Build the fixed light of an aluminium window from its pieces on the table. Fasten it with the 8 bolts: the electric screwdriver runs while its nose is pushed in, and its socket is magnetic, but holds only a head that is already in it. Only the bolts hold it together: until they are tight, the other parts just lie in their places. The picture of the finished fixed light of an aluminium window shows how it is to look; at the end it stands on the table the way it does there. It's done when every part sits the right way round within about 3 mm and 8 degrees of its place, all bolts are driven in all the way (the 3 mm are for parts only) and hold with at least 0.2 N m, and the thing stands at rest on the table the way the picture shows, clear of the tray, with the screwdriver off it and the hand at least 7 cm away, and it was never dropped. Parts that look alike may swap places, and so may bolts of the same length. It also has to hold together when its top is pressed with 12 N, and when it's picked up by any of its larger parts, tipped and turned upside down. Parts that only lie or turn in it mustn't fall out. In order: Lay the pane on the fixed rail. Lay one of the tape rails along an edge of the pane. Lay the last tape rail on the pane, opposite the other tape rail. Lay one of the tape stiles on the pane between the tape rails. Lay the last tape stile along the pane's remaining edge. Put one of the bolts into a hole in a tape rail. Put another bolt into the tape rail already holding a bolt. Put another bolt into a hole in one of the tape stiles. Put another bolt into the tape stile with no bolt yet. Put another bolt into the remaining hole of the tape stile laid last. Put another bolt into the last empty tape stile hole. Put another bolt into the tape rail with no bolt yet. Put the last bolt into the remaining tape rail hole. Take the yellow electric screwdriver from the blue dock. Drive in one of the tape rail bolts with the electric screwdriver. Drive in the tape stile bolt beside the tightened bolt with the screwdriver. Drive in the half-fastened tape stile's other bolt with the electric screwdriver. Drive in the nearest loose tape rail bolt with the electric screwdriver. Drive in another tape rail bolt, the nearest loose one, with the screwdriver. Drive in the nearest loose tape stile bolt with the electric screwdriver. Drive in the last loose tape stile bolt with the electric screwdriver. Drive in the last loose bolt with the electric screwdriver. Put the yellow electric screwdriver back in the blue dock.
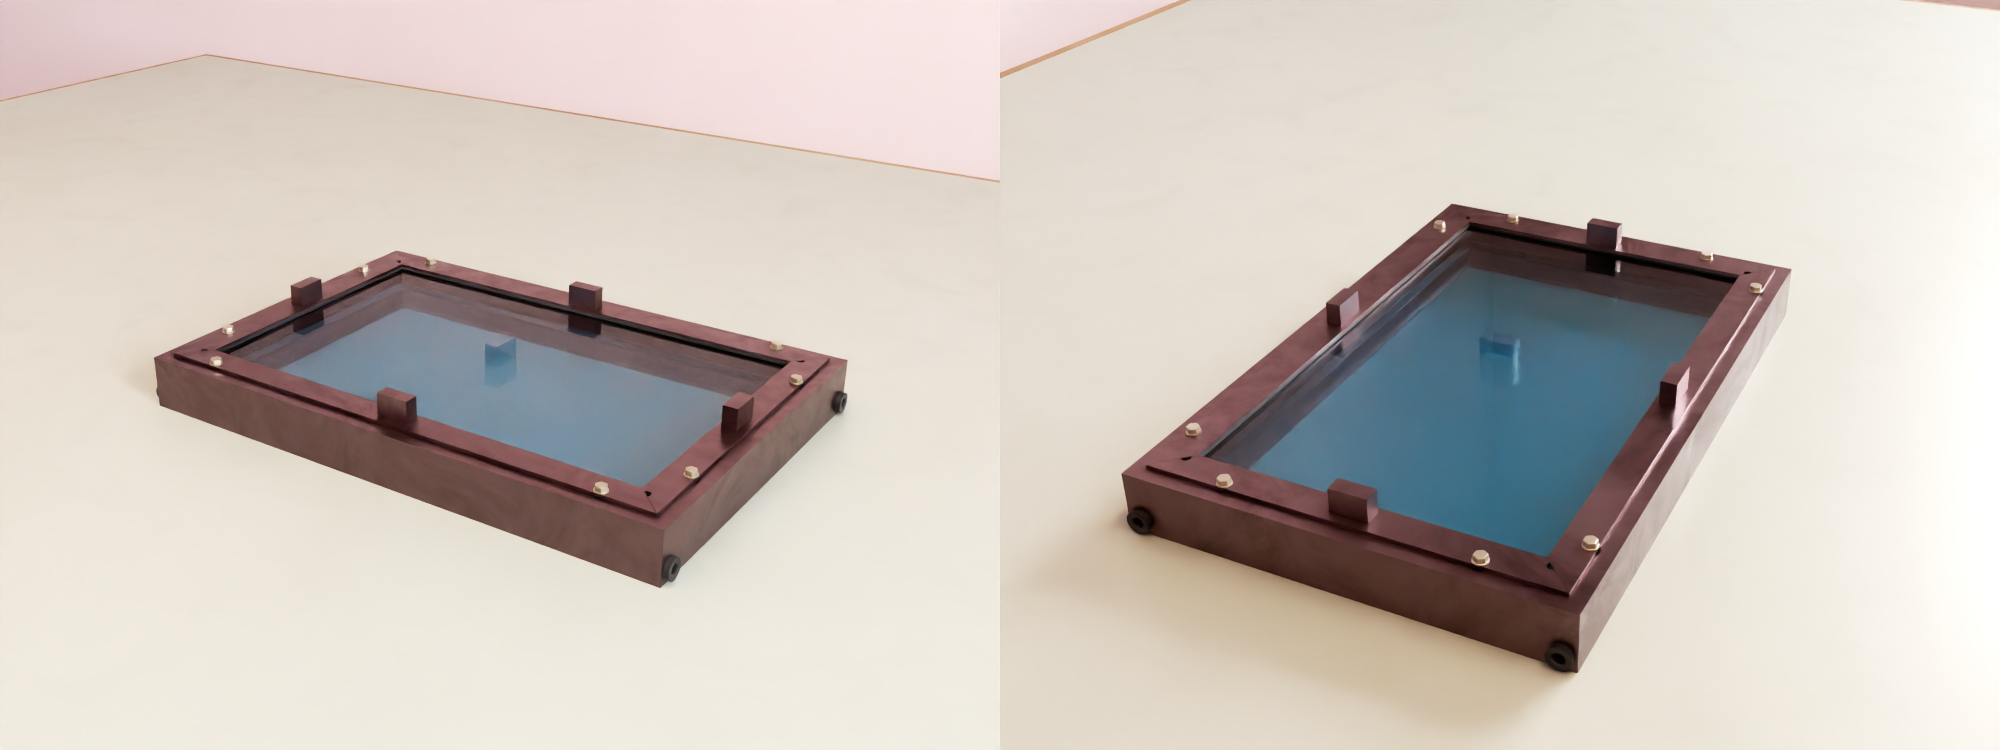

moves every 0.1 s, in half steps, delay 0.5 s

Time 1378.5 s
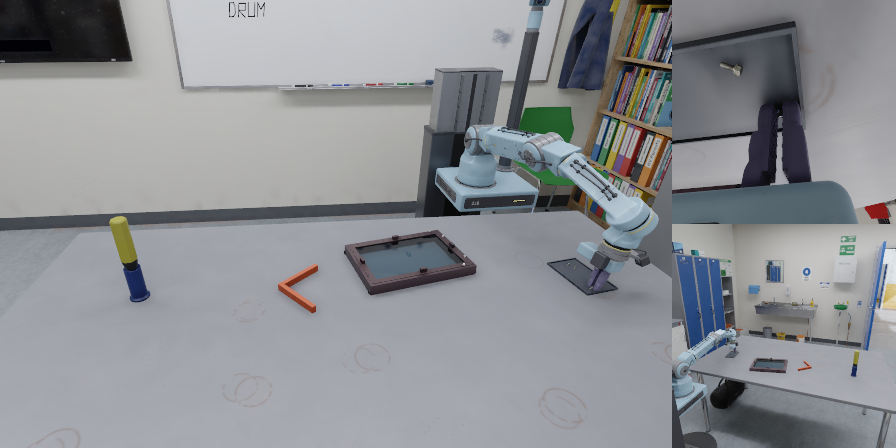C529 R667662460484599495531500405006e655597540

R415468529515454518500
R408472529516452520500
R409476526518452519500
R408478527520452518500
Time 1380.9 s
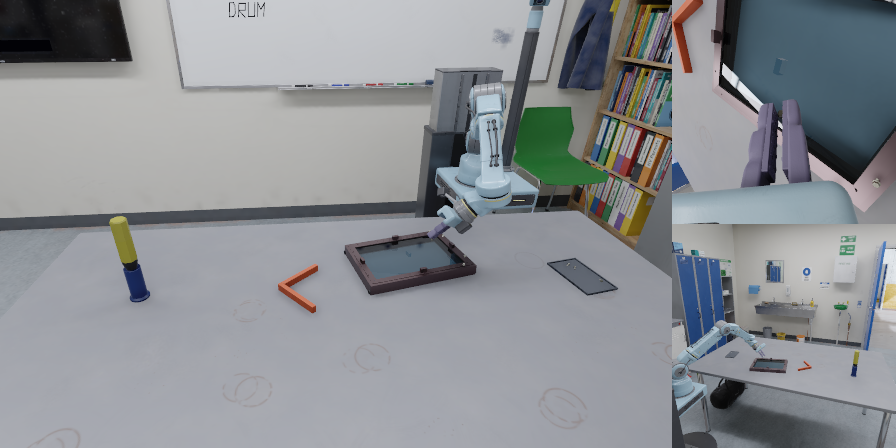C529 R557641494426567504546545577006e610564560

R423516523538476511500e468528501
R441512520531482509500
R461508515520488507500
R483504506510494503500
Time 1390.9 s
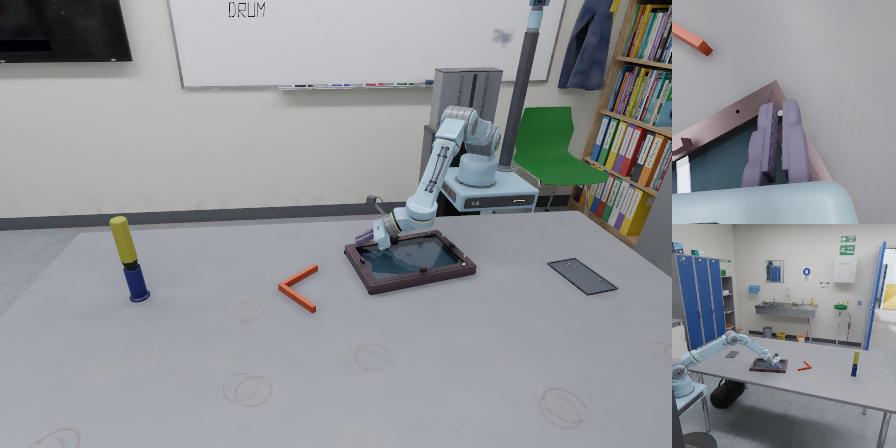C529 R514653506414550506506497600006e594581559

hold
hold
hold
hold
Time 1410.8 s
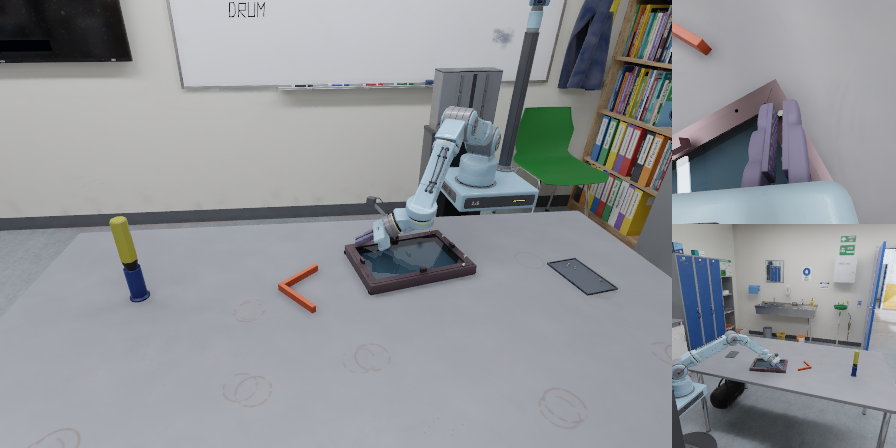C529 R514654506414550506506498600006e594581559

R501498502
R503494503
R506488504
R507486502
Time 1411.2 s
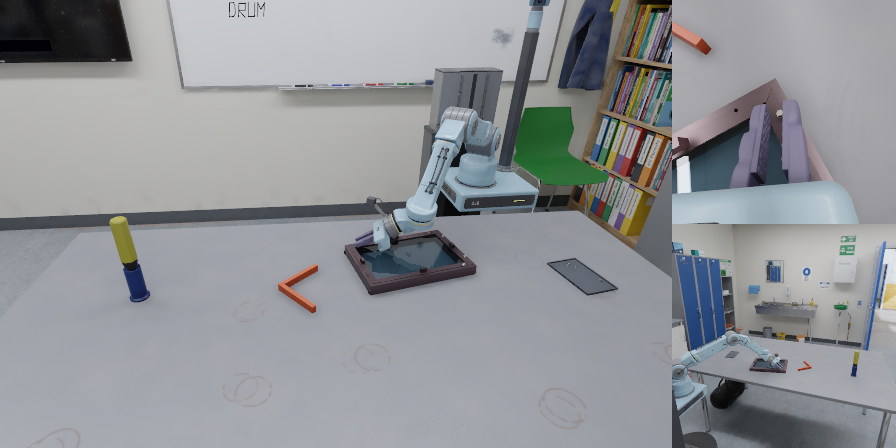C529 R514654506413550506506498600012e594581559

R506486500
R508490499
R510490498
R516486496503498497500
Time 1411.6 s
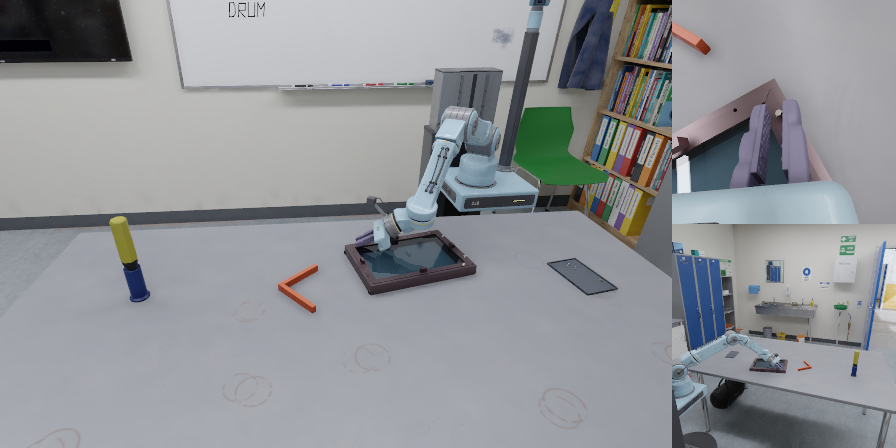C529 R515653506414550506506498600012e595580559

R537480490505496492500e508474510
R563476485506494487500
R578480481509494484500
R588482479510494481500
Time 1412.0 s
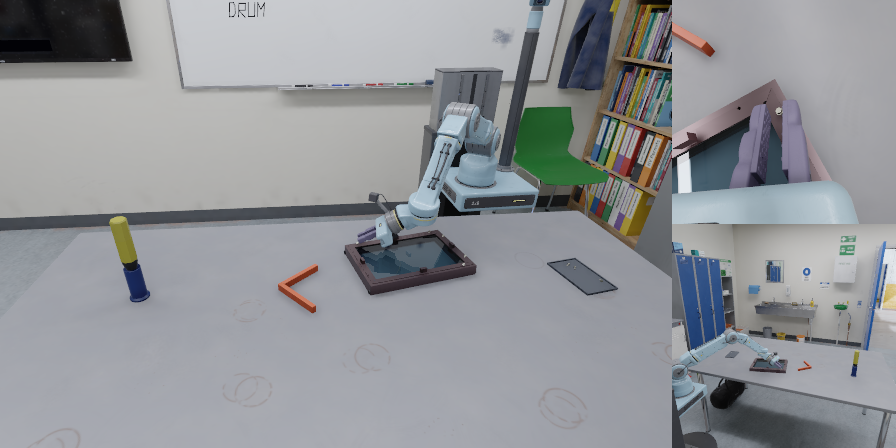C529 R517650506414550506506498600012e596577560

R592488477510492481500
R592490477510490481500
R592496477510492481500
R592494477510492481500e522484500
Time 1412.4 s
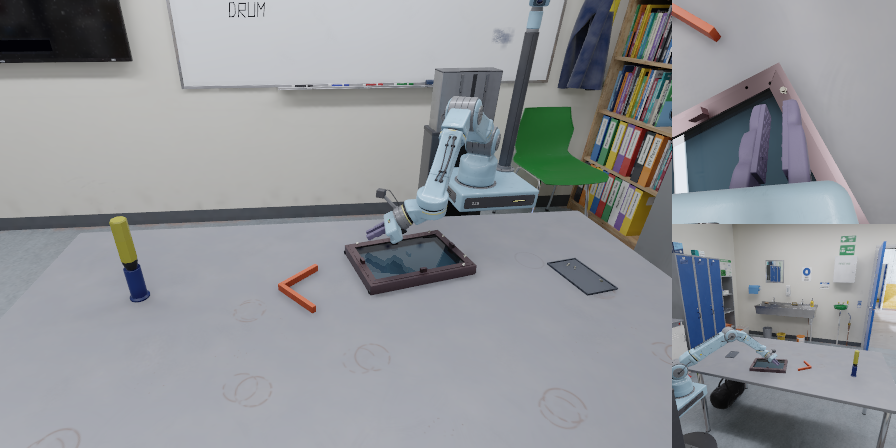C529 R529646503418557505501492600012e600571561

R595498479509490479500
R595500479507490480500
R594504477508490482500
R592506477508490482500
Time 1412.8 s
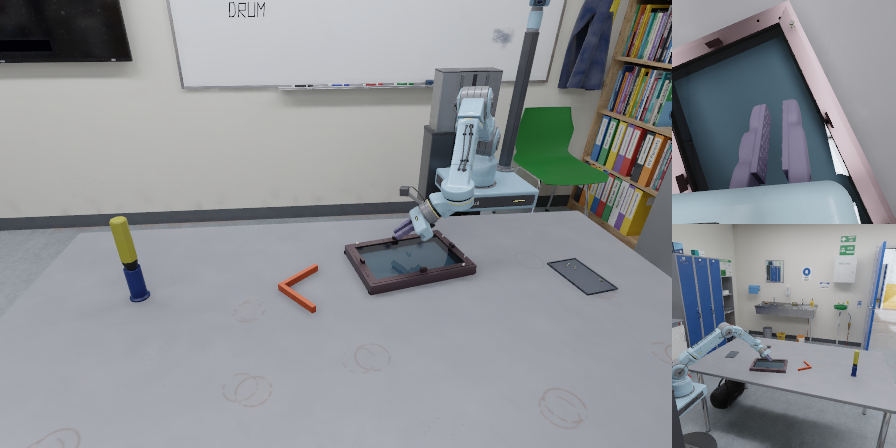C529 R549644498426568505493485599012e607564561

R595506479507490480500
R598506477507490480500
R595504474507488480500e517508489
R591504474506488483500
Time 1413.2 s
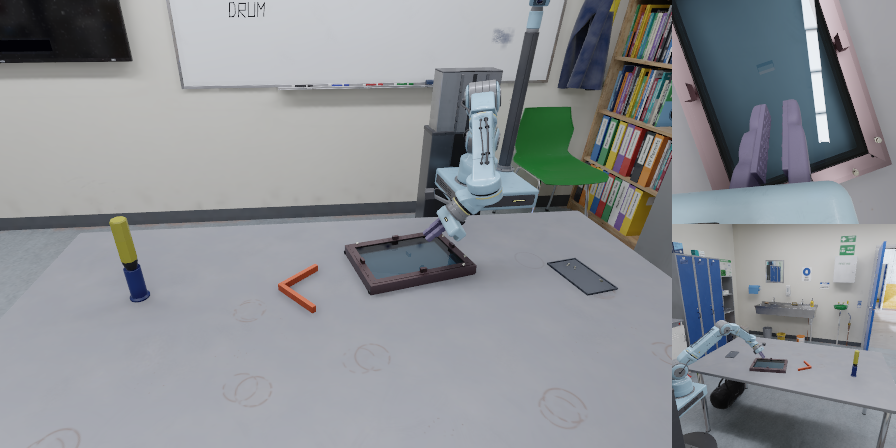C529 R568643494435576504484481597012e612562561

R594504477505488481500
R598504477505488481500
R594506477504488481500
R594508477504488481500
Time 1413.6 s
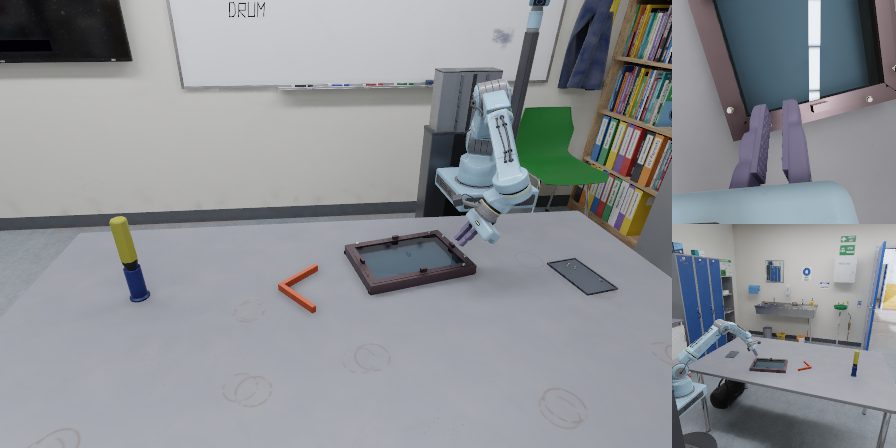C529 R589644489447584504473479594012e618562558

R593508479504488481500
R593508479504486481500e519522482
R595510479504486481500
R590510478502488482500
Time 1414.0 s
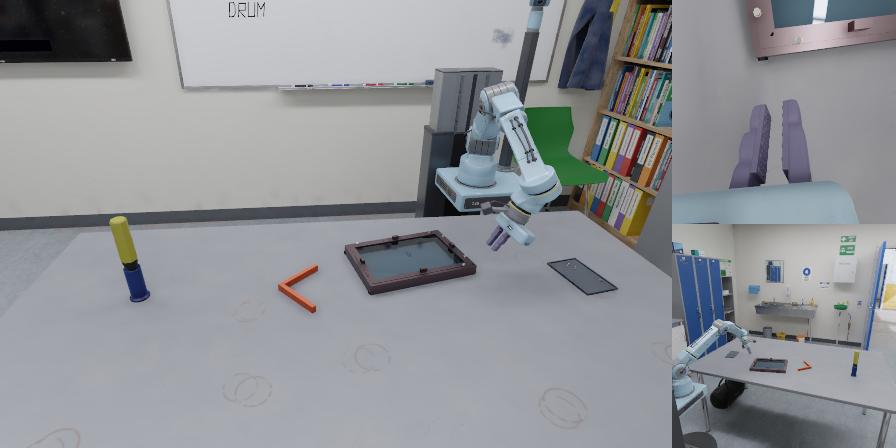C529 R612645483460592503460480590012e623565555

R596510476501486480500
R595514474501486480500
R596518476502486482500
R592520477502486482500
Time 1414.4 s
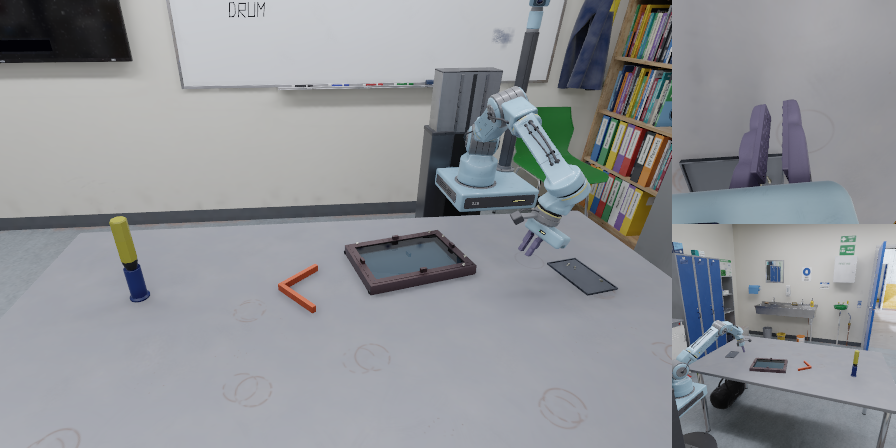C529 R633647478473596502449484584012e628569551

R590524478500486483500
R585528482500488483500
R566522488499490485500
R543514490498494490500
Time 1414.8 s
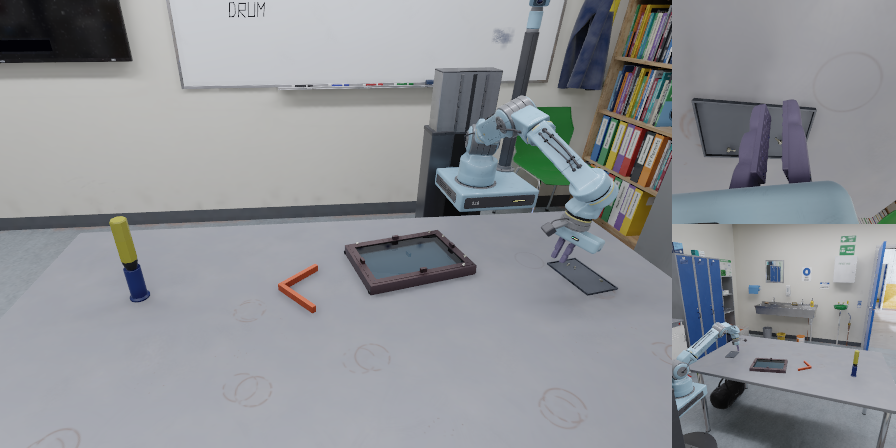C529 R651650474485599501440490579012e636576547

R521506494
hold
hold
hold
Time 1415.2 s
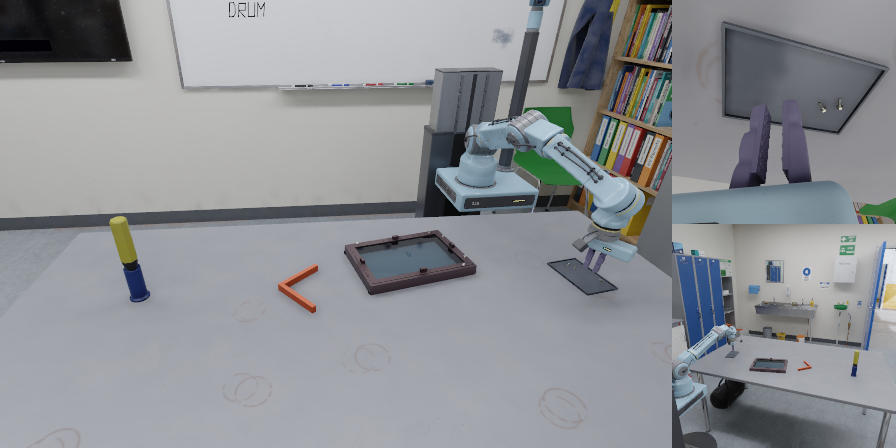C529 R671655469499600501431498572012e644585543

hold
hold
hold
hold
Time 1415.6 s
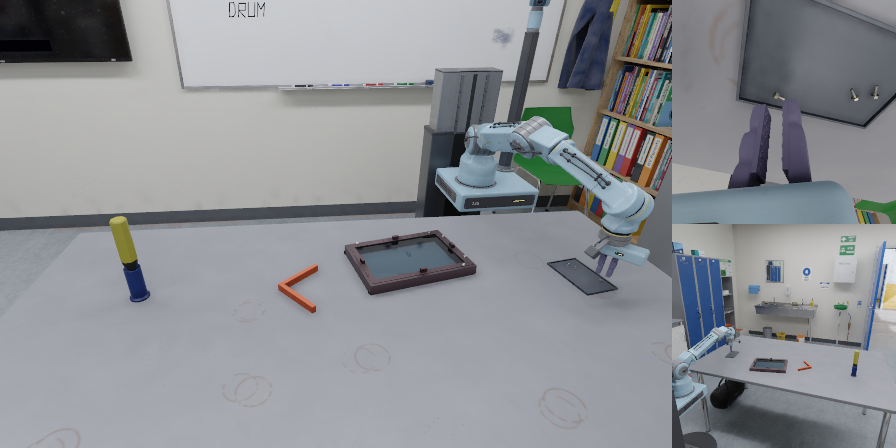C529 R674656469500600500430500571012e645587543

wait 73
R500504500
R501510497
R500516496
R501520497
R501520497500498500500
R501518497
R500512500
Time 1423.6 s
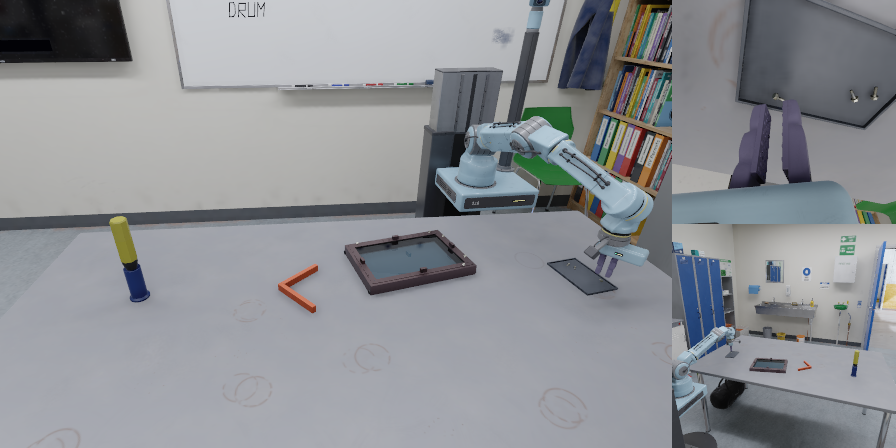C529 R674658468501600500430500572012e645587542

R500508500
R500506500
hold
R500500500
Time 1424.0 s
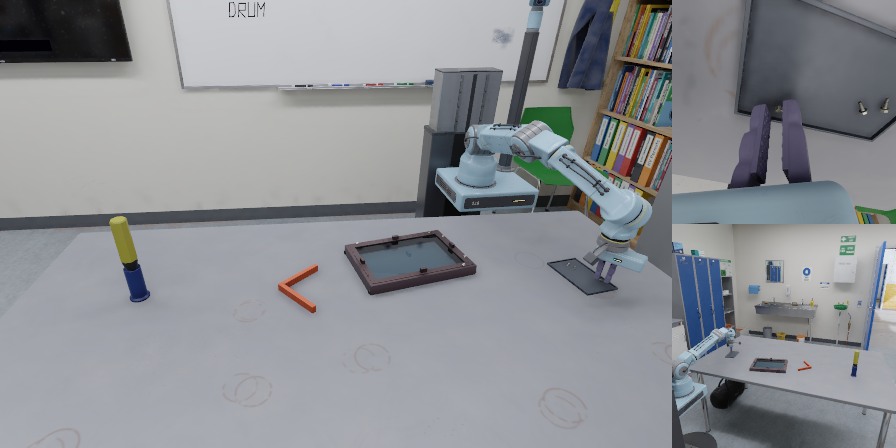C529 R674662468500600501430500571012e646590541

R500500500500500500488
hold
hold
hold
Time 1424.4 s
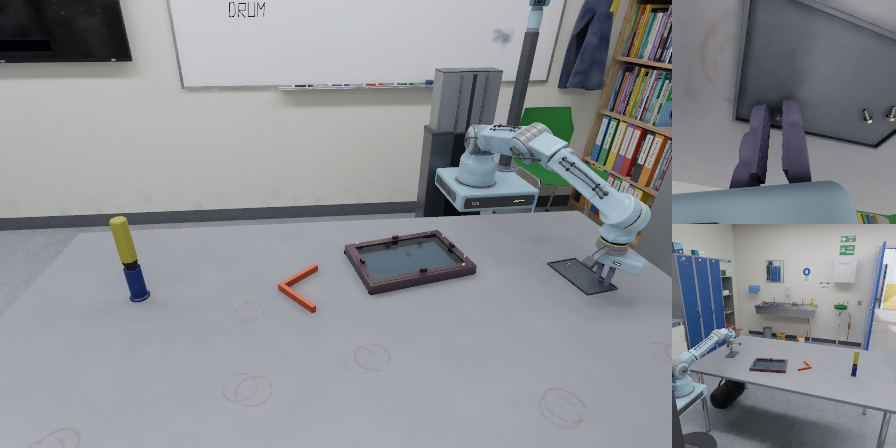C529 R674663468500600500430500571012e646591541

hold
hold
hold
hold
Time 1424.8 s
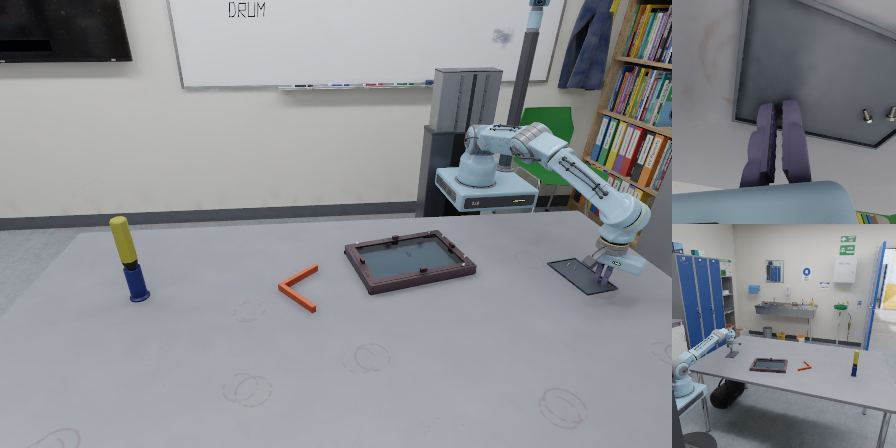C529 R674663468500600500430500571006e646591541

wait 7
R500498500
R500494500
R500490500500502500500
R497488503500508500500e490492502
R495490508500516500500
R491494514500526500500
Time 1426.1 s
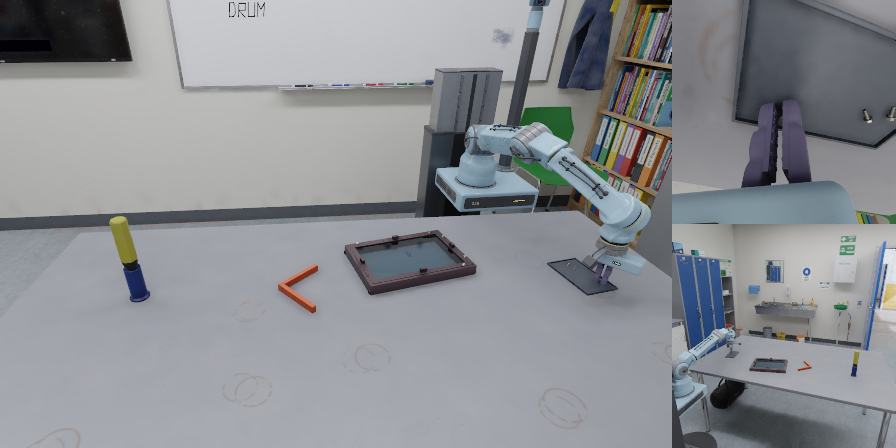C529 R674663468500600500430500571006e646591541

R490498519500532500500
R491500521500532500500
R489500521500532500500
R488500520500532500500
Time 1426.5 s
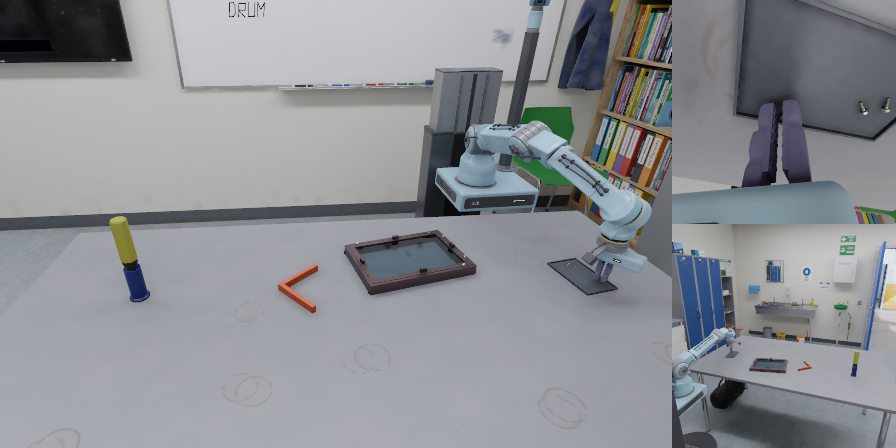C529 R674660469500600500434500575006e644589542

R491502514500526500500
R497508508500514500500
R499510503500506500500
R501510502
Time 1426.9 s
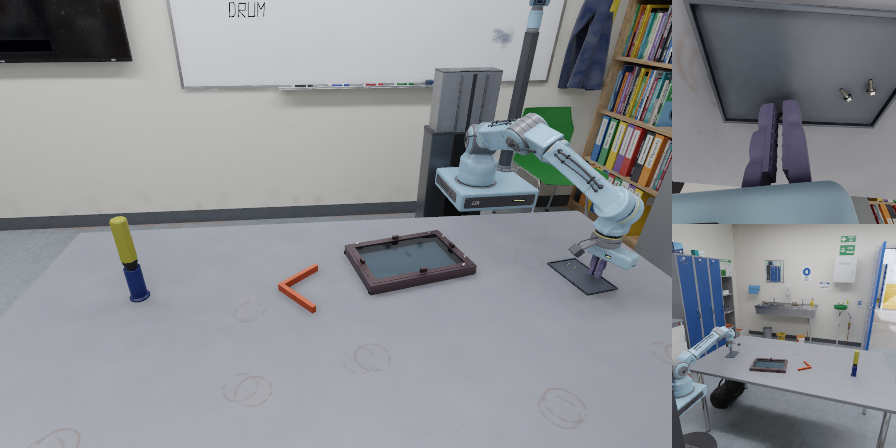C529 R671660473500600500454500589006e640583544

R500508500
R500504500
hold
hold
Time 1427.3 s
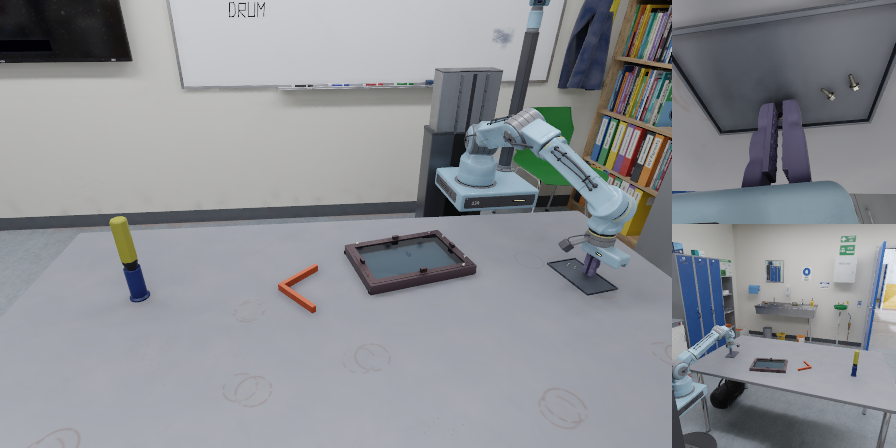C529 R670662475500600500466500594006e639581545

hold
hold
hold
hold
R500500500500500500514
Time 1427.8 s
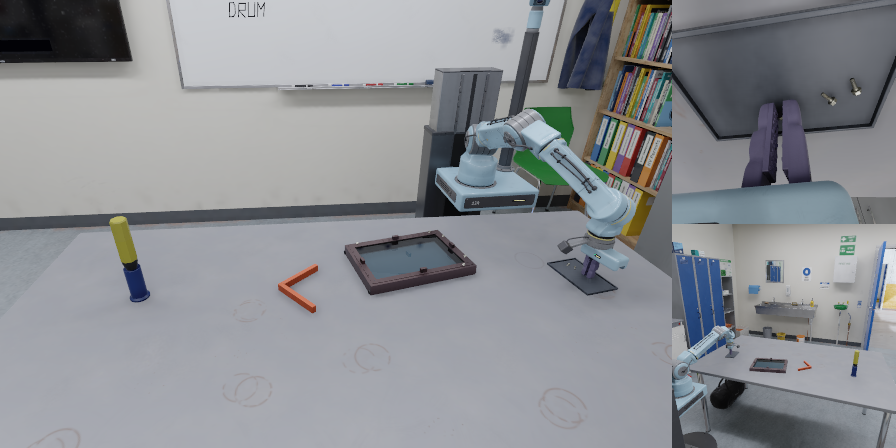C529 R670662475500600500466500594006e639582544

R500500500500500500508
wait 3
R499496503
R497490503
R499480503
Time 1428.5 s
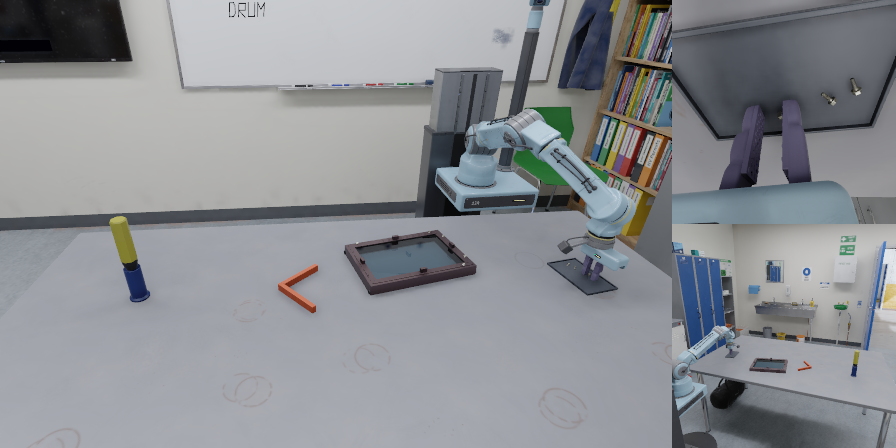C529 R670662475500600500466500594014e639582544

R500474500
R500474500
R500478500
hold
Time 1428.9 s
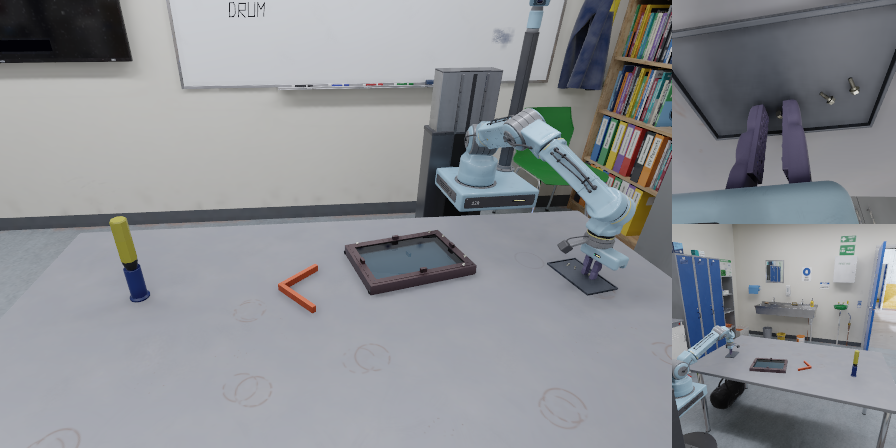C529 R670661476500600500466500594014e638581545

R500496500
hold
hold
hold
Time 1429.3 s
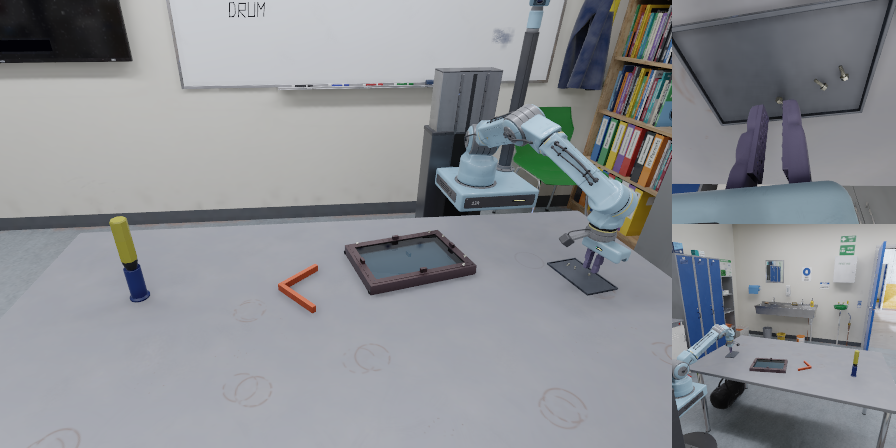C529 R670656476500600500466500594014e639578546

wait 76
R502500499501496497503
R502500499502488495500
R499500498503476492497
R501500497506462489500
R501500497508456486500
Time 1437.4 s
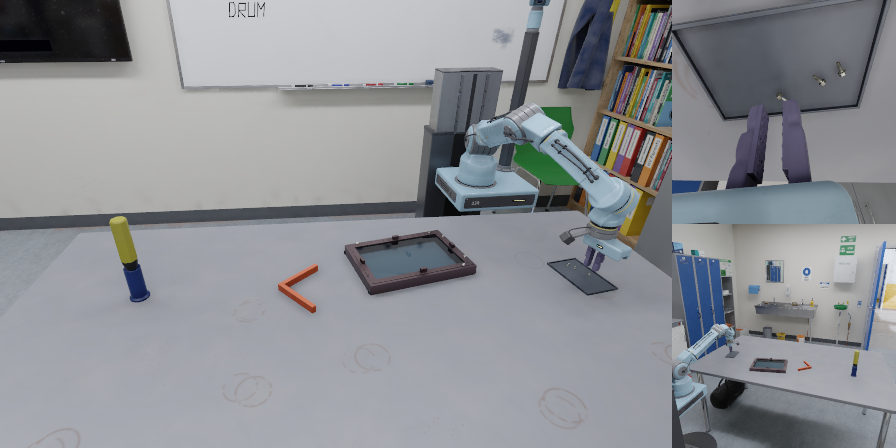C529 R670656476500600500466500594014e639578546

R499500498508456488500
R497500499509460490500
R499502498507468491500
R499502498504480494500
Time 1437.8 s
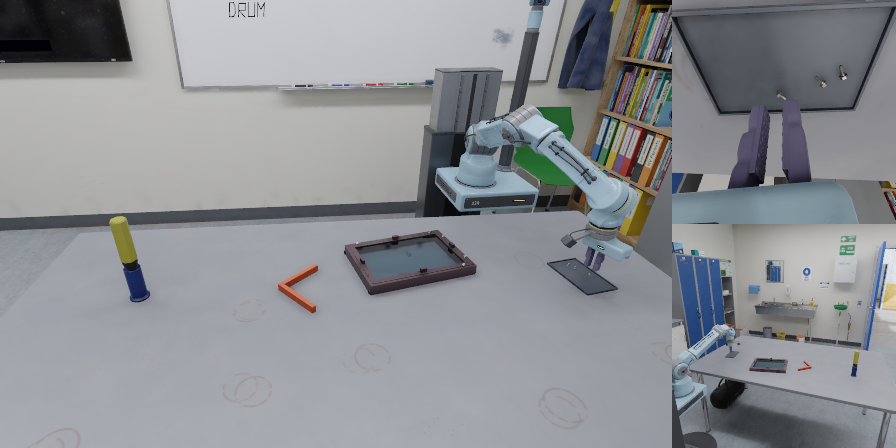C529 R670655475506600504450500586011e637580545

hold
hold
R500498500
hold
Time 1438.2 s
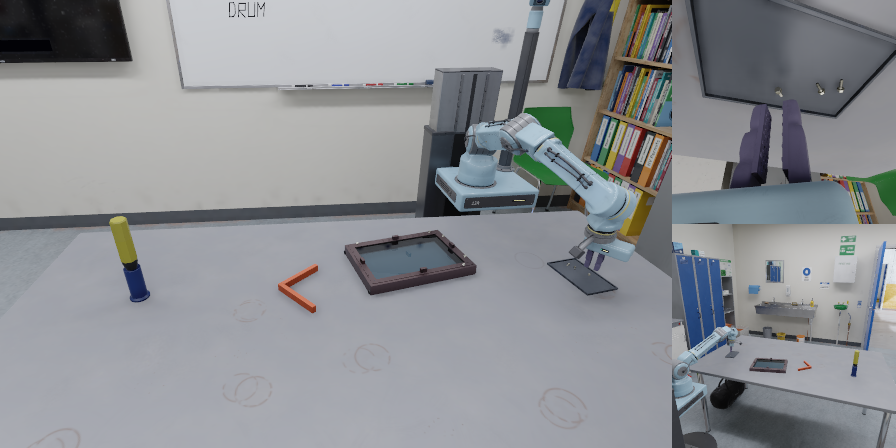C529 R670655475512598513426501567012e637586543

hold
hold
hold
hold
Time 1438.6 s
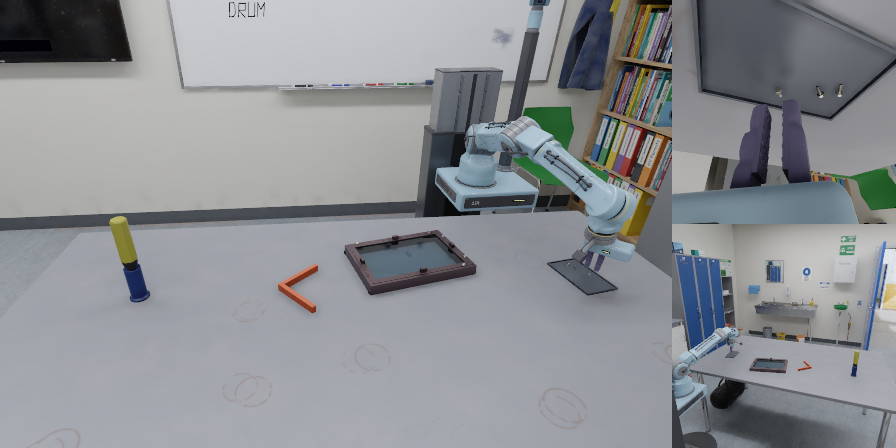C529 R670656475512598513424501565012e637587543

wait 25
R500502500
R500508500
R500516500
R500522500
R500524500500498500500
R502522499
R501516497e499516496
R501508497
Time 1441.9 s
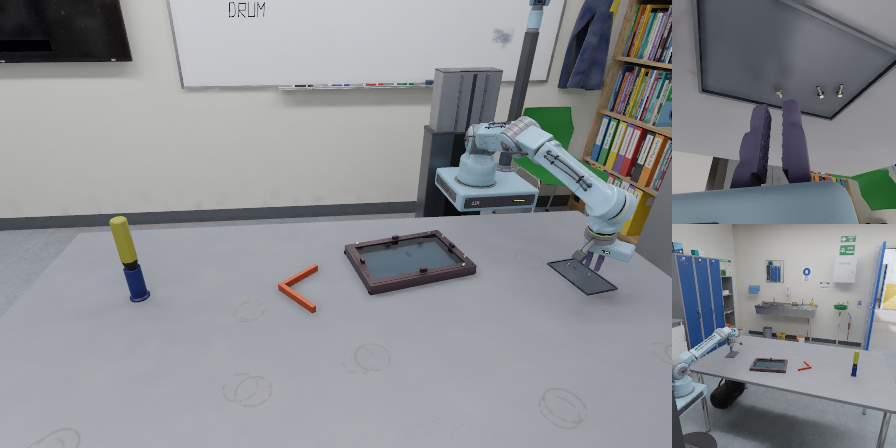C529 R670657475512598513424501565012e637587543

hold
R502500499
R502502499500500500488
hold
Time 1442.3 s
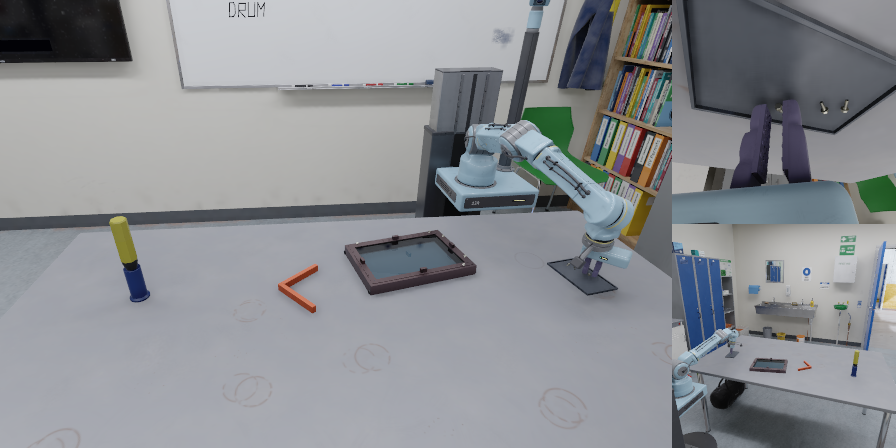C529 R670661475512598514424500565012e637591542

hold
hold
hold
hold
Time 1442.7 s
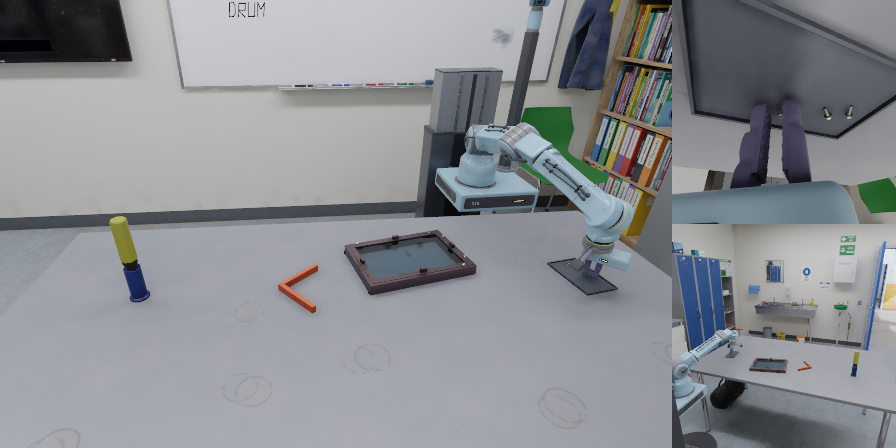C529 R670662474512598513424501565012e637591542

hold
hold
hold
hold
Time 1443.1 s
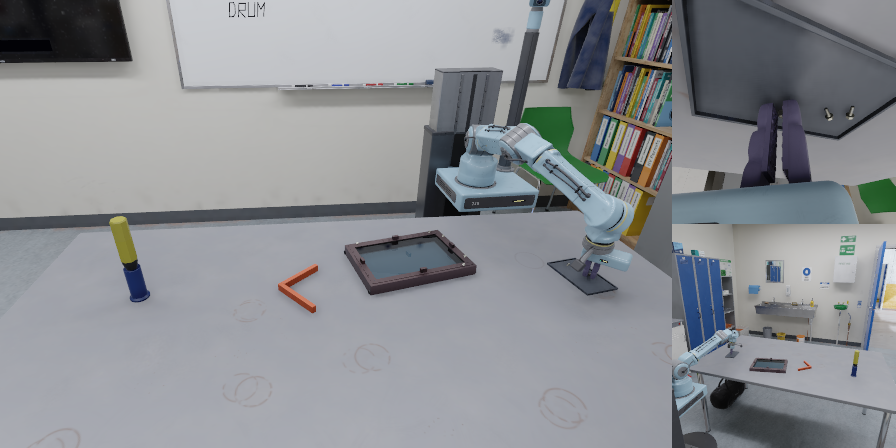C529 R671662474512598514424500565006e637591542

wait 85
R498498501
R494490500
R487480501499500503500
R467470498495502508500
R442464494490504512500
R420464492487504516500
R407468493486504518500
R401472493484504521500
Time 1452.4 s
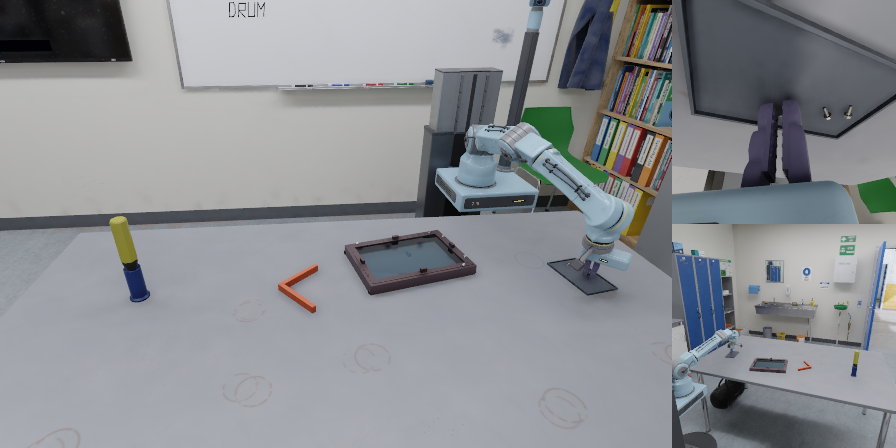C529 R670661475512598513424500565006e636590542

R401478493484504521500e459464522
R401480493483504522500
R399484494483504522500
R401486493482504520500
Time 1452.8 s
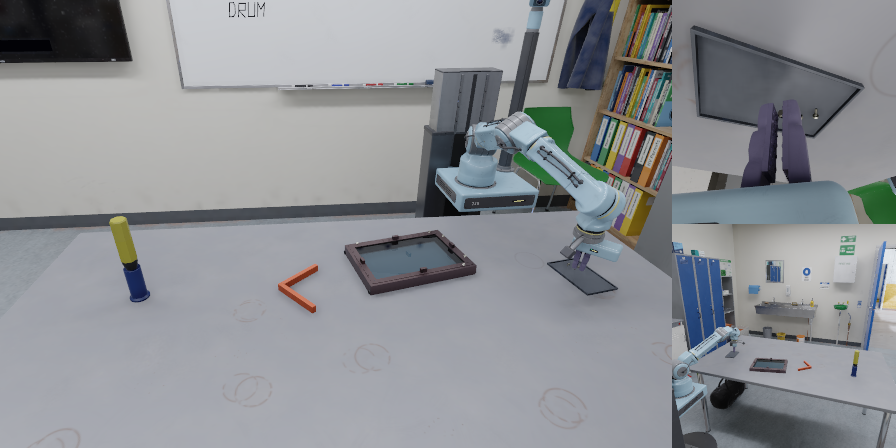C529 R653653473500600504426498567006e630580546

R399488489482504520500
R396490491482506520500
R394490491482506520500e466488517
R395488493482504520500
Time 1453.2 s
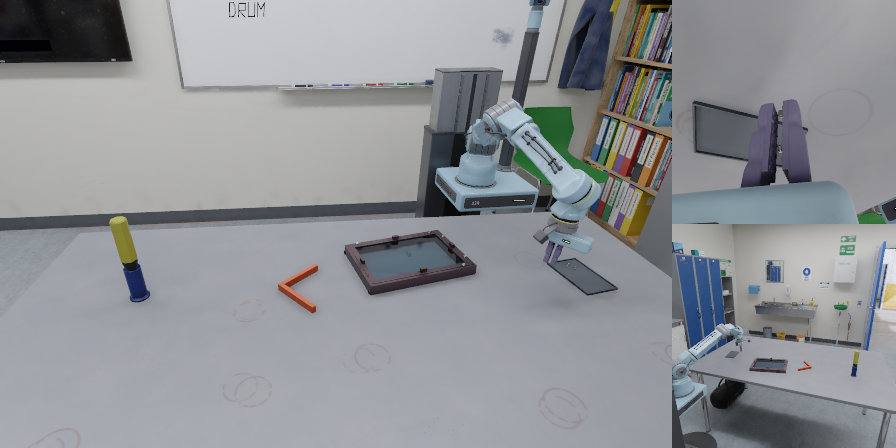C529 R634649472486599493428495570006e621572551

R396490493482502520500
R397488495482504520500
R397488495482504520500
R397488494480504521500e473500513
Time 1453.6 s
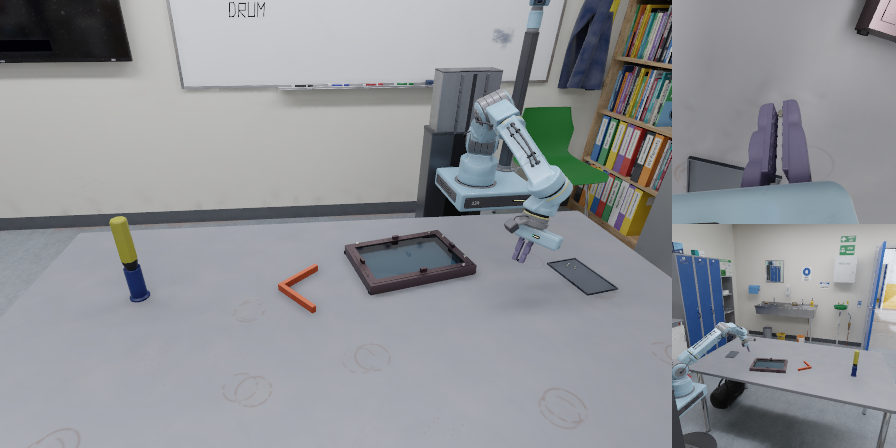C529 R611646470471594481432494573006e615568555

R399490494480504521500
R396494493482502520500
R398496490482502520500
R398500490479502519500
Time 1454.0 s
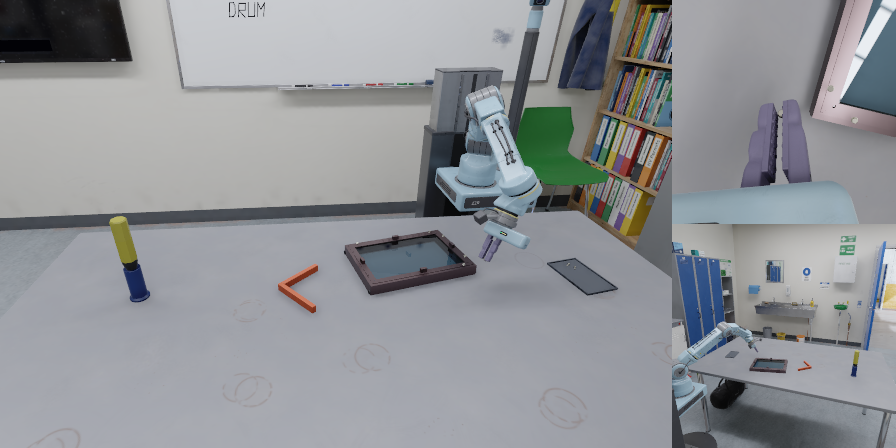C529 R588644468457585470435494576006e609567559

R399504489479502519500e471532496
R400510491481502518500
R404516494481502518500
R423516495484502515500
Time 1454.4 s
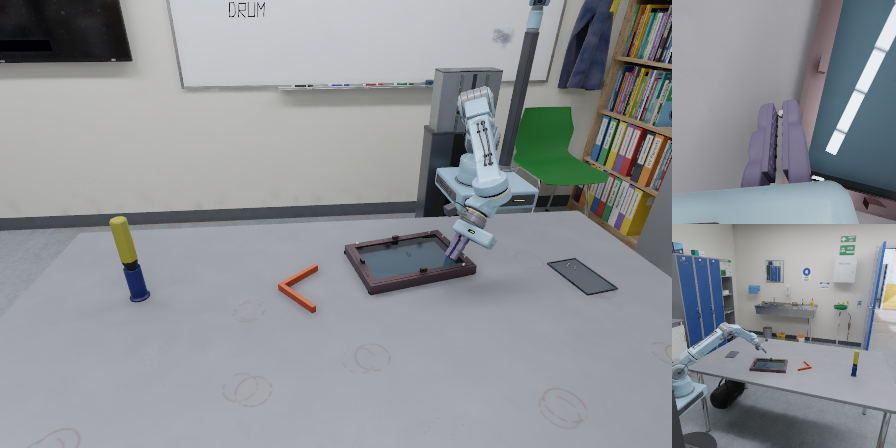C529 R566642467445573460438496578006e604569560

R445514497489502511500
R471506498494500507500
hold
hold
